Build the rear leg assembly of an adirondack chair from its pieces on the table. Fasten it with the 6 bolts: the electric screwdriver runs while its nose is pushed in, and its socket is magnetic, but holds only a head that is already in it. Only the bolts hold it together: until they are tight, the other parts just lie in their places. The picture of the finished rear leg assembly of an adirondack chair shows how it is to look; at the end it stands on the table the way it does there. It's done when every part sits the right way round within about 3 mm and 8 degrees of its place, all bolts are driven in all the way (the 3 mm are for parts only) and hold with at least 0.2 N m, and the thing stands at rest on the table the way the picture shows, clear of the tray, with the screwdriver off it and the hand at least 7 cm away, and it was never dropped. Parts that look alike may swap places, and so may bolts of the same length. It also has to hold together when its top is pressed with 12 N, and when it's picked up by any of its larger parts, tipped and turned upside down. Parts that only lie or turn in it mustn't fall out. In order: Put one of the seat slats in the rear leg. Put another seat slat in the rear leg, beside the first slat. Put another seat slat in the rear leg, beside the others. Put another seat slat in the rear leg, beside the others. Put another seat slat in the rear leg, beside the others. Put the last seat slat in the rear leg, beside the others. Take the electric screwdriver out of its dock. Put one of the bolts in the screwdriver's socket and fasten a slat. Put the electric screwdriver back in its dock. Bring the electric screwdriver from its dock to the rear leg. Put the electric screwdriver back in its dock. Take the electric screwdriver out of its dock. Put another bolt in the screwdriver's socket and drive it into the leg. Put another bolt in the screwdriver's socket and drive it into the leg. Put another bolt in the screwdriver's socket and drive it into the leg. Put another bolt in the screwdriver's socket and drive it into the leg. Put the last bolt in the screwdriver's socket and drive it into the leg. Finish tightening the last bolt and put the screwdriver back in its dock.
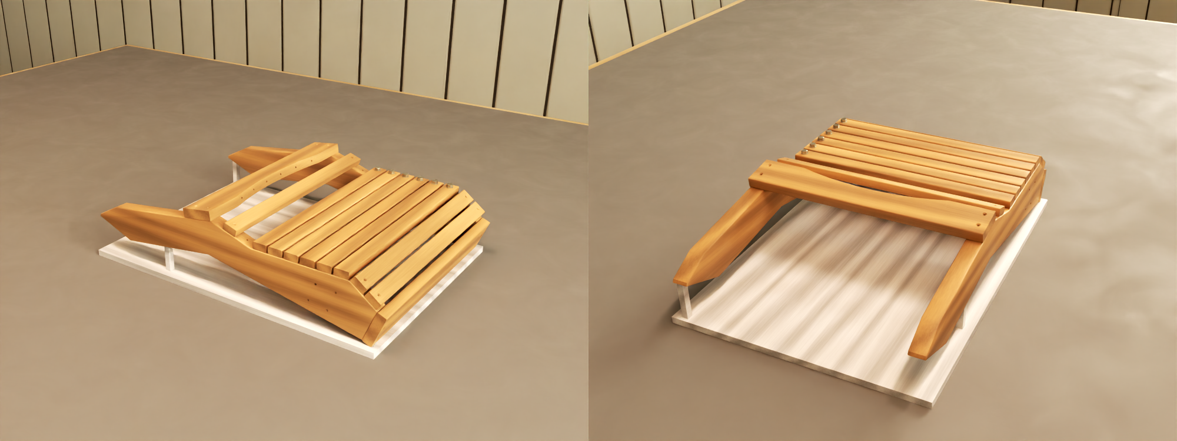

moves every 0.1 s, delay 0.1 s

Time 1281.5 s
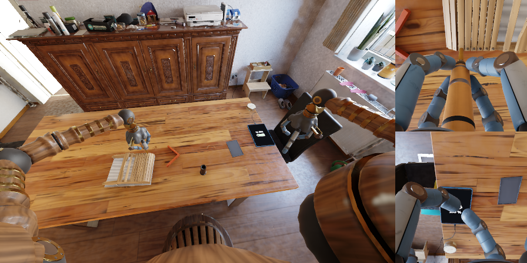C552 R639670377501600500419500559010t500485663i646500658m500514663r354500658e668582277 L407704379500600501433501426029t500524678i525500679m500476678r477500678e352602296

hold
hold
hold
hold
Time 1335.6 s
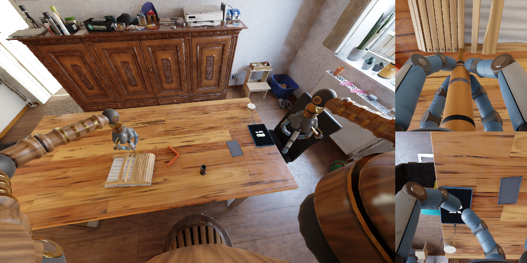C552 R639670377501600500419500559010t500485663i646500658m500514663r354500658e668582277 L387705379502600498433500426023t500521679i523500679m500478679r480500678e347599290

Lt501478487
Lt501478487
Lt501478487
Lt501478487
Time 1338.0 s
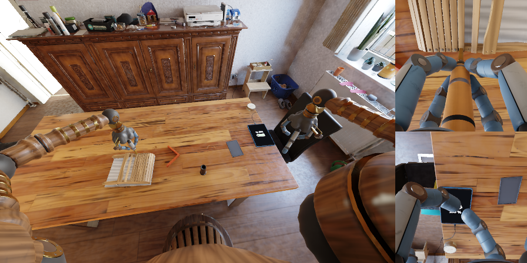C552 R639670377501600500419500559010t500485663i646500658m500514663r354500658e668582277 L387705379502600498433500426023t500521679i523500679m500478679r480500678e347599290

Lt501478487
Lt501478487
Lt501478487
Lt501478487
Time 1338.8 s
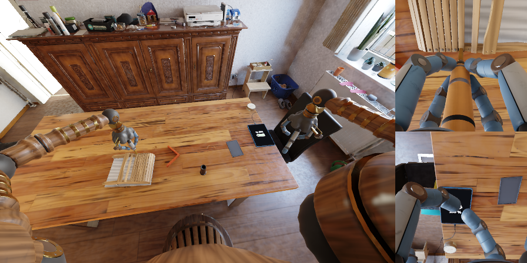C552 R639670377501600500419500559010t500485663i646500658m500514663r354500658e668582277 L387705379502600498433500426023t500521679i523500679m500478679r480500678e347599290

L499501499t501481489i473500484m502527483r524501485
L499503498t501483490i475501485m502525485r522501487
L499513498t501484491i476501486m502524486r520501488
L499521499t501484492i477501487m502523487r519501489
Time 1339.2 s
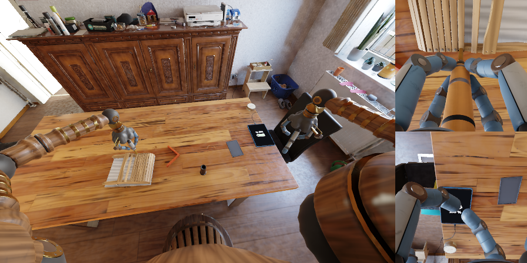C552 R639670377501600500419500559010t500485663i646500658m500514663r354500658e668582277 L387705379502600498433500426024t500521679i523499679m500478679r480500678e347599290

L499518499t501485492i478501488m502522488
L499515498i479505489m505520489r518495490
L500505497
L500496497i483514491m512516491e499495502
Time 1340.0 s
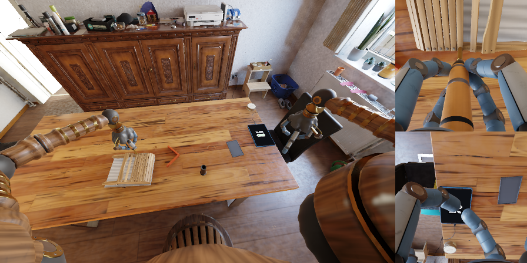C552 R640670376501600500419500559010t500485663i646500658m500514663r354500658e668582277 L386705378502600499433500426020t500521679i522488678m491481677r484509676e347599289

hold
hold
Li481509490r513493493
hold
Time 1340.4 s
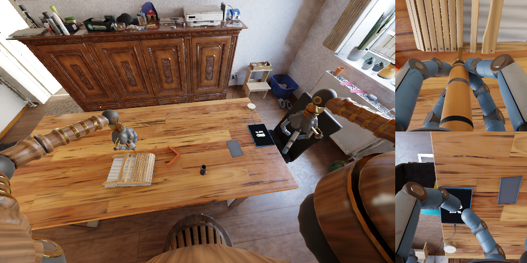C552 R639670377501600500419500559010t500485663i646500658m500514663r354500658e668582277 L386705379501600499433500426020t500521679i522488678m490481678r484509676e347599289

Lm507517490
Li481508490m506517490
Lr513494493
hold
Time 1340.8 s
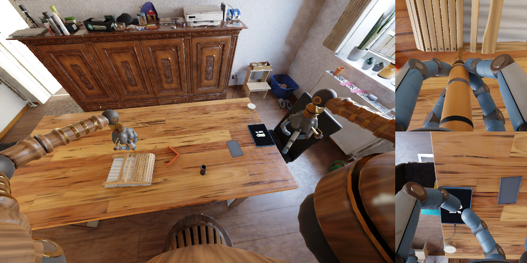C552 R639670377501600500419500559010t500485663i646500658m500514663r354500658e668582277 L386705379501600499433500426020t500521679i522487678m490481678r484509676e347599289

Lt501487493
Lt501487493i481508490
Lt501487493
Lt501487493r513495493
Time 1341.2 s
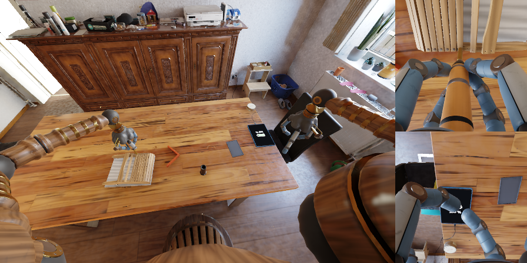C552 R639670377501600500419500559010t500485663i646500658m500514663r354500658e668582277 L386705378501600499433500426020t500521679i522487678m490481677r484510676e347599289

Lt501487493i481507490
Lt501487493m506517490
Lt501487493
Lt501487493
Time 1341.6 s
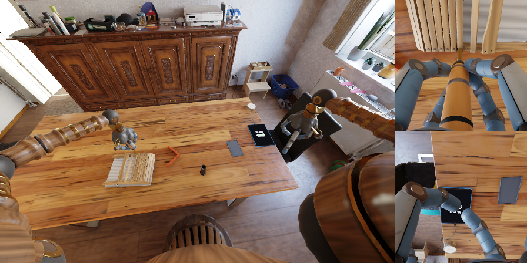C552 R639670377501600500419500559010t500485663i646500658m500514663r354500658e668582277 L386705378501600499433500426020t500521679i522487678m490481677r484510676e347599289

Lt501487493r513495492
Lt501487493
Lt501487493m506517490
Lt501487493i481507490
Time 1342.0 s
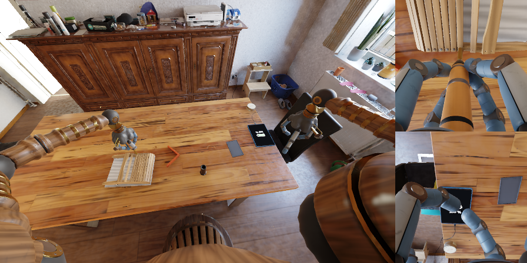C552 R639670377501600500419500559010t500485663i646500658m500514663r354500658e668582277 L386705378501600499433500426020t500521679i521487678m489482677r484510676e347599289

Lt501487493
Lt501487493
Lt501487493i482507490
Lt501487493
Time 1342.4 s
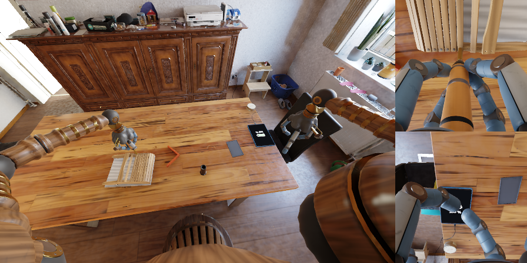C552 R639670377501600500419500559010t500485663i646500658m500514663r354500658e668582277 L386705378501600499433500426020t500521679i521486677m489482677r484510676e347599289

Lt501487493m506517490
Lt501487493i482506490r512495493
Lt501487493
Lt501487493
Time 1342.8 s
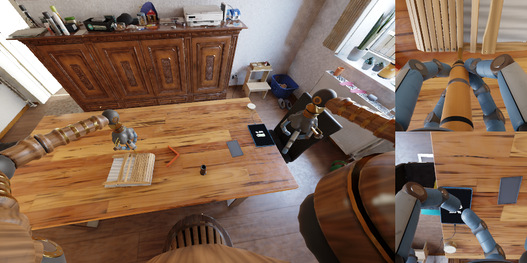C552 R639670377501600500419500559010t500485663i646500658m500514663r354500658e668582277 L386705378501600499433500426019t500521679i521486677m489482677r484510676e347599289

Lt501487493
Lt501487493
Lt501487493
Lt501487493r512496492
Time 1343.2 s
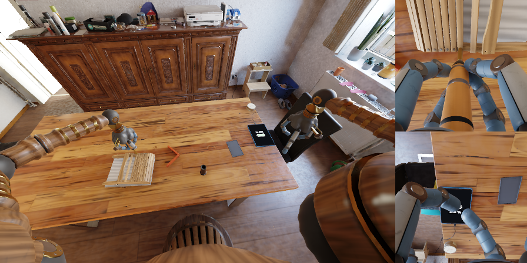C552 R639670377501600500419500559010t500485663i646500658m500514663r354500658e668582277 L386705378501600499433500426019t500521679i521486677m489482677r484510676e347599289

Lt501487493
Lt501487493
Lt501487493m506517490r512496493
Lt501487493
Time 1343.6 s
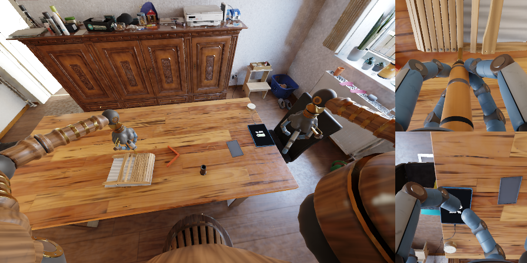C552 R639670377501600500419500559010t500485663i646500658m500514663r354500658e668582277 L386705378501600499433500426019t500521679i521486677m489482677r484510676e347599289

Lt501487493
Lt501487493
Lt501487493
Lt501487493m505517490
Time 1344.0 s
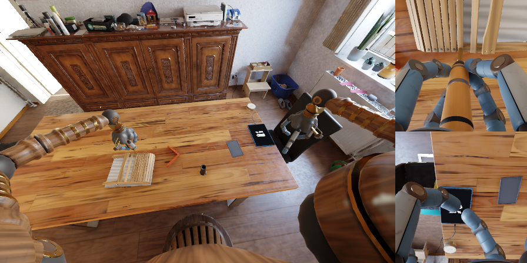C552 R639670377501600500419500559010t500485663i646500658m500514663r354500658e668582277 L386705378501600499433500426019t500521679i521486677m489482677r484510676e347599289

Lt501487493
Lt501487493i482506490
Lt501487493
Lt501487493
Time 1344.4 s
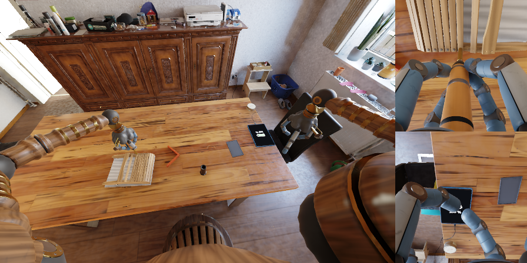C552 R639670377501600500419500559010t500485663i646500658m500514663r354500658e668582277 L386705378501600499433500426019t500521679i521486677m488482677r484511676e347599289

Lt501487493
Lt501487493
Lt501487493
Lt501487493
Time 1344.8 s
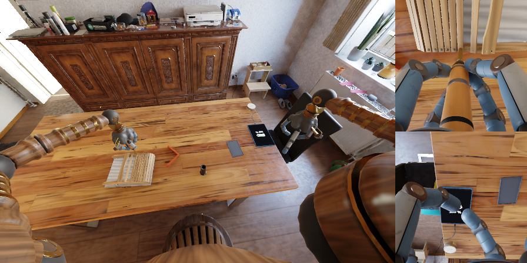C552 R639670377501600500419500559010t500485663i646500658m500514663r354500658e668582277 L386705378501600499433500426019t500521679i521486677m488482677r484511676e347599289

Lt501487493
Lt501487493
Lt501487493
Lt502487493
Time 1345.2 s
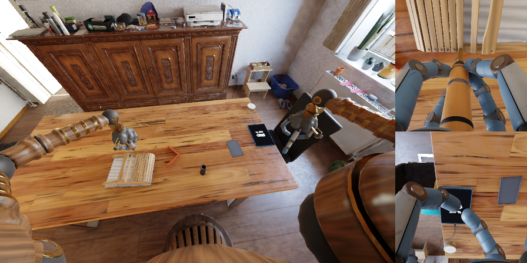C552 R639670377501600500419500559010t500485663i646500658m500514663r354500658e668582277 L386705378501600498433500426019t500521679i521486677m488482677r484511676e347599289

Lt502487493
Lt502487493
Lt502487493
Lt502487493i483506491
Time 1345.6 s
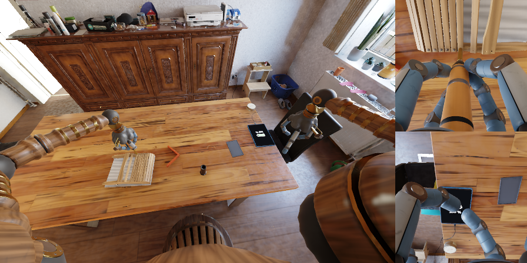C552 R639670377501600500419500559010t500485663i646500658m500514663r354500658e668582277 L386705378501600498433500426019t500521679i521486677m488482677r484511676e347599289

Lt502487493
Lt502487493
Lt502487493
Lt502487493m506518490
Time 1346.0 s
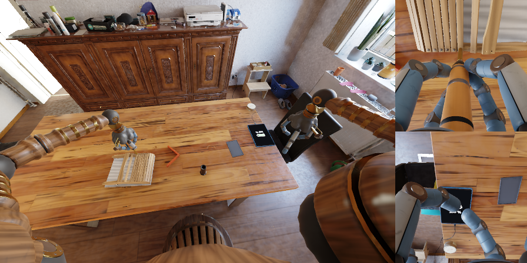C552 R639670377501600500419500559010t500485663i646500658m500514663r354500658e668582277 L386705378501600498433500426019t500521679i521486677m488482677r484511676e347599289

Lt502487493
Lt502487493
Lt502487493
Lt502487493
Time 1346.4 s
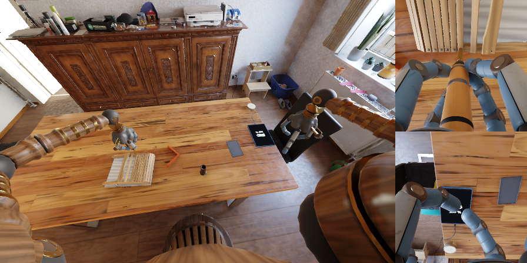C552 R639670377501600500419500559010t500485663i646500658m500514663r354500658e668582277 L386705378501600499433500426019t500521679i521486677m488482677r484511676e347599289

Lt502487493r512496494
Lt502487493
Lt502487493
Lt502487493r512496493
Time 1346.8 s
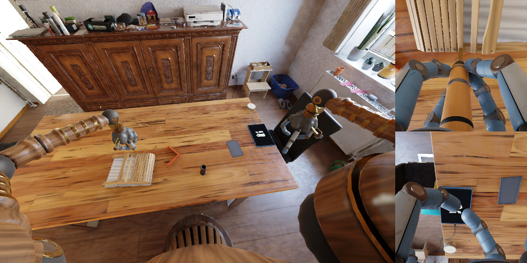C552 R639670377501600500419500559010t500485663i646500658m500514663r354500658e668582277 L386705378501600499433500426019t500521679i521486677m488482677r484511676e347599289

Lt502487493
Lt502487493
Lt502487493i483505491
Lt502487493
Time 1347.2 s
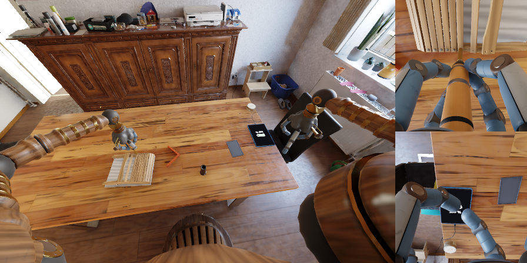C552 R639670377501600500419500559010t500485663i646500658m500514663r354500658e668582277 L386705378501600499433500426019t500521679i521486677m488482677r484511676e347599289

Lt502487493
Lt502487493i483506491
Lt502487493
Lt502487493
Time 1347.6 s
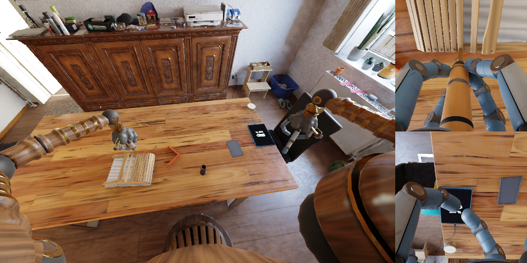C552 R639670377501600500419500559010t500485663i646500658m500514663r354500658e668582277 L386705378501600498433500426019t500521679i521486677m488482677r484511676e347599289

Lt502487493
Lt502487493
Lt502487493
Lt502487493
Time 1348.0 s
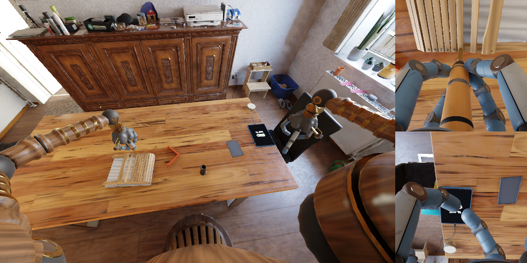C552 R639670377501600500419500559010t500485663i646500658m500514663r354500658e668582277 L386705378501600498433500426019t500521679i521486677m488482677r484511676e347599289

Lt502487493
Lt502487493
Lt502487493
Lt502487493
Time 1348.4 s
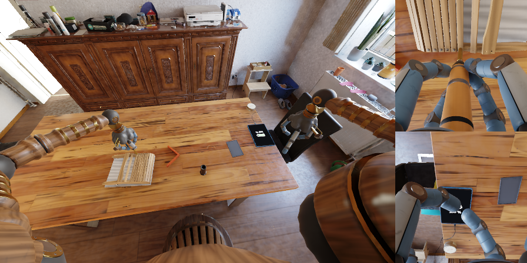C552 R639670377501600500419500559010t500485663i646500658m500514663r354500658e668582277 L386705378501600498433500426019t500521679i521486677m488482677r484511676e347599289

Lt502487493
Lt502487493
Lt502487493
Lt502487493
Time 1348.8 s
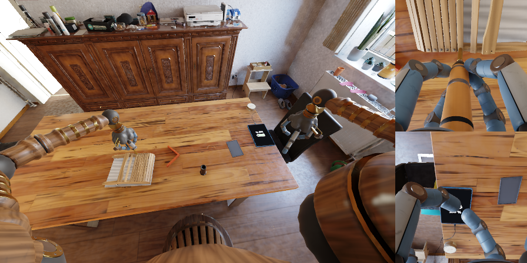C552 R639670377501600500419500559010t500485663i646500658m500514663r354500658e668582277 L386705378501600498433500426019t500521679i521486677m488482677r484511676e347599289

Lt502487493
Lt502487493
Lt502487493
Lt502487493
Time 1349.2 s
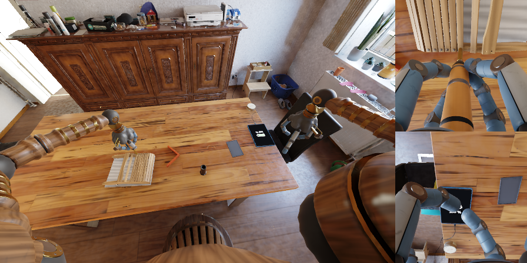C552 R639670377501600500419500559010t500485663i646500658m500514663r354500658e668582277 L386705378501600498433500426019t500521679i521486677m488482677r484511676e347599289

Lt502488494i485506492m506516491r510496494
Lt502490495i487506494m506514493r508496496
L500498498500500500500t502491496i489507495m506512494r506496497
L500498498501500501500t502492495i490508495m506511494r505496497
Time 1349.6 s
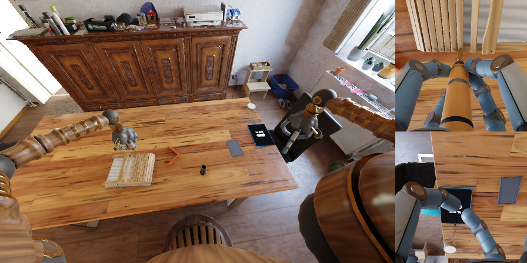C552 R639670377501600500419500559010t500485663i646500658m500514663r354500658e668582277 L386705378501600498433500426019t500521679i521486677m488482677r484511676e347599289

L499498498501500501500t502492496i490508496m506510495r505495498
L499498498501500501500t501493496i491508496r504495498
L499499498502500502500t501493496m505509495
Lt501493496m505509495
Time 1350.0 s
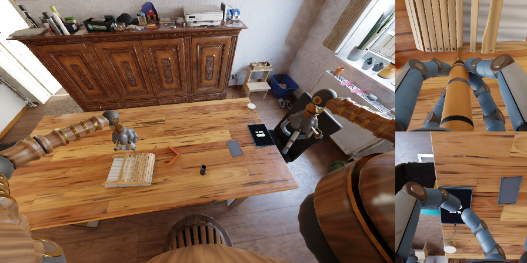C552 R639670377501600500419500559010t500485663i646500658m500514663r354500658e668582277 L387705378500600500433500426021t500521679i522487678m490481678r483510676e346599288

L498498498501500501500t501493496r503496498
Lt501494496
Lt501494497
L499499499t501494497i490508495m504509495
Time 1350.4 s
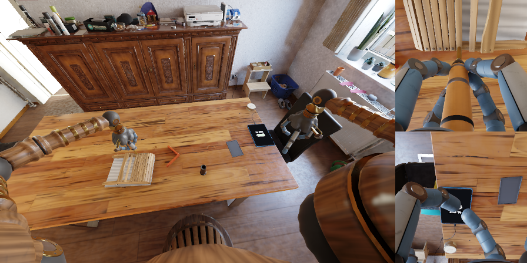C552 R639670377501600500419500559010t500485663i646500658m500514663r354500658e668582277 L386705378498600502433501426021t500521679i523487679m491481678r483509676e346599287

Lt501494498r503496499
Lt501494498
Lt501494497
Lt501494497
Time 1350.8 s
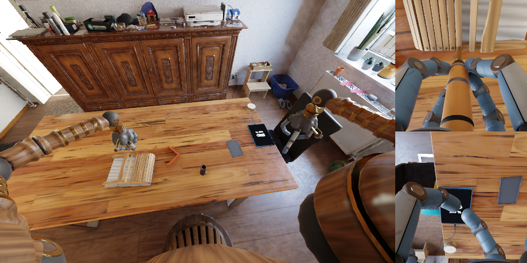C552 R639670377501600500419500559010t500485663i646500658m500514663r354500658e668582277 L386705378499600502433501426021t500521679i524488678m492480678r483508676e346599287

Lt501494497
Lt501494497
Lt501494497i489507496m504509496
Lt501494497
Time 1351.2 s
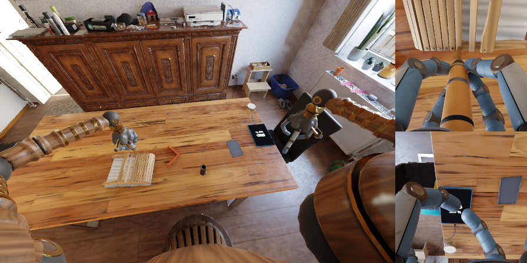C552 R639670377501600500419500559010t500485663i646500658m500514663r354500658e668582277 L386705378498600502433501426021t500521679i524488678m492480678r483508676e346599287

Lt501494497
Lt501494497
Lt501494497
Lt501494497
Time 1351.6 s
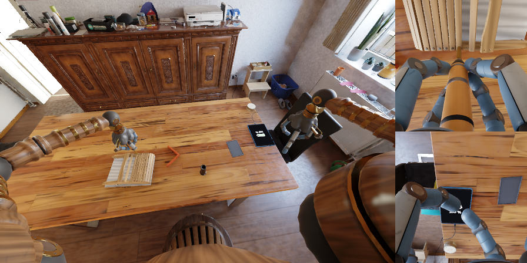C552 R639670377501600500419500559010t500485663i646500658m500514663r354500658e668582277 L386705378498600502433501426021t500521679i524488679m492480678r483508676e346598287

Lt501494497
L499499499t501494497
Lt501494497
L498499499500500501500t501494497
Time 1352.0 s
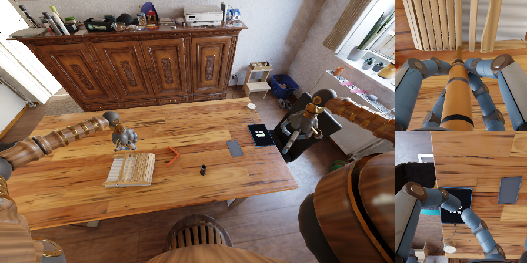C552 R639670377501600500419500559010t500485663i646500658m500514663r354500658e668582277 L386705378498600502433501426021t500521679i524488679m492480678r483508676e346598287

Lt501494497
Lt501494497
Lt501494497
Lt501494497
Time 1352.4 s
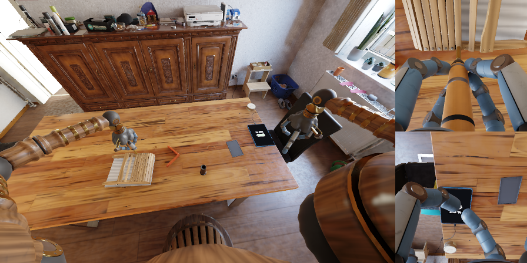C552 R639670377501600500419500559010t500485663i646500658m500514663r354500658e668582277 L386705378498600502433500426021t500521679i524488679m492480678r483507676e346598288

Lt501494497
Lt501494497
Lt501494497i487507494m503509495r504498498
Lt501488493i478506488m501519489r512499493
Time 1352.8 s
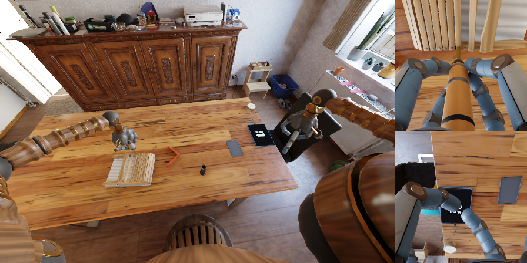C552 R639670377501600500419500559010t500485663i646500658m500514663r354500658e668582277 L386705378498600502433500426021t500521679i524488679m492480678r483507676e346598288

L499501498t501484491i472505484m501524485r518499489
L499501498501500501500t501493496i488503494m501511494r508499495
Lt500501501i502501501m502498501r499498501
Lt500502500i503502501m503497501r497498501
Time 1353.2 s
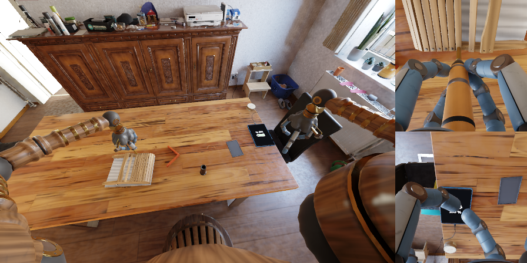C552 R639670377501600500419500559010t500485663i646500658m500514663r354500658e668582277 L386705378498600502433500426019t500520679i522486678m489482677r484509675e346599287

Lt500503500i503502501m502497501r497498501
Lt500503500i503502500m501497500r497499500
Lt500504500i504502500m501496500r496500500
Lt500507500i508505500m504492500r491497501
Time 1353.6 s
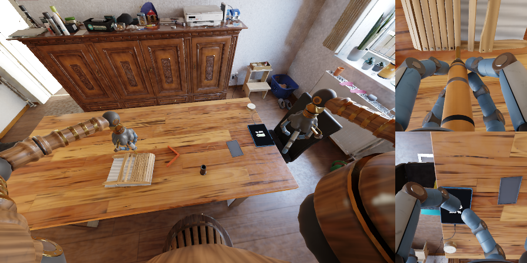C552 R639670377501600500419500559010t500485663i646500658m500514663r354500658e668582277 L386705378497600503433500426026t500524679i527487679m492478678r481507676e346599287

Li506510500m506493500r490495502
Li502510500m506495500r492494502
Li499507501m504497501
Li498503500r498498501
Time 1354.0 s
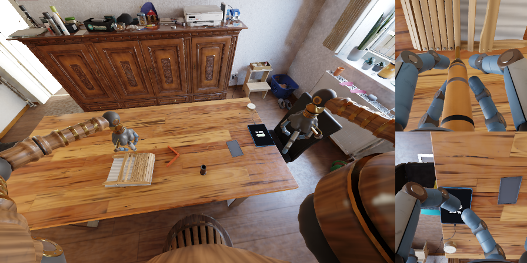C552 R639670377501600500419500559010t500485663i646500658m500514663r354500658e668582277 L386705378497600503433500426040t500530679i533496679m497471678r472503678e346598287

hold
Li499501500m501500500
L500501499499500499500
L501501498499500498500
